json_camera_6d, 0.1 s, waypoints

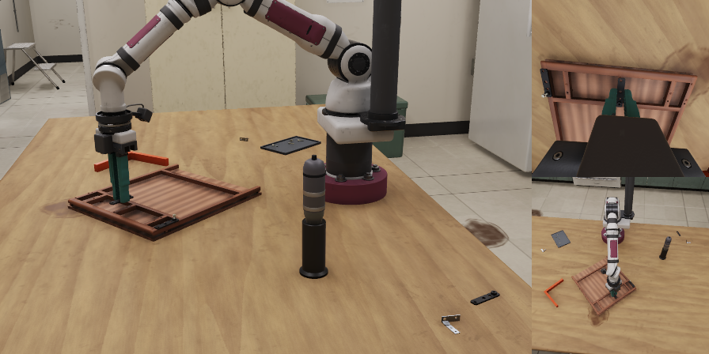R -294 37 1276, 1 95 32, -77 -20 61, 11. Camera 1254, -2 -95 -33
{"arm": {"position": [-0.294, 0.037, 1.276], "rotation": [-0.640, 0.252, -0.726, -0.768, -0.198, 0.609], "gripper": 0.011}}

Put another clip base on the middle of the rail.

{"arm": {"position": [-0.294, 0.039, 1.276], "rotation": [-0.645, 0.250, -0.723, -0.764, -0.204, 0.612], "gripper": 0.008}}
